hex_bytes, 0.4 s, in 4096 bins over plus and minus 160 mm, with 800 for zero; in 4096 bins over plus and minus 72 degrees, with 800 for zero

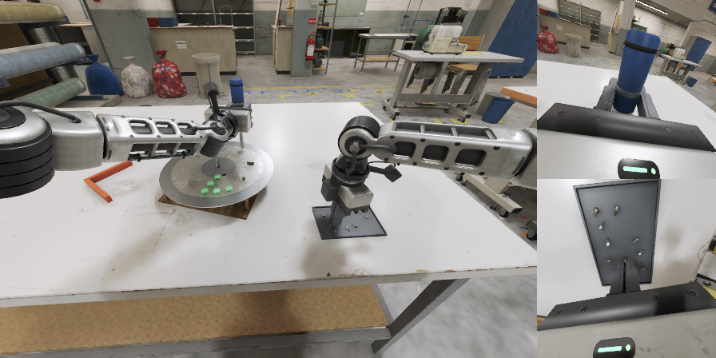R 157 378 333, 0 100 0, 22 0 -98, 2. L -80 213 615, 20 0 98, 98 -1 -20, 34. Base. Head -4 38. Camera 393, 0 62 79, 100 0 0

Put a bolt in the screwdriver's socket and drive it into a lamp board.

80080873380280072CFF67ED7FF7F7800800800FFF800800800800800
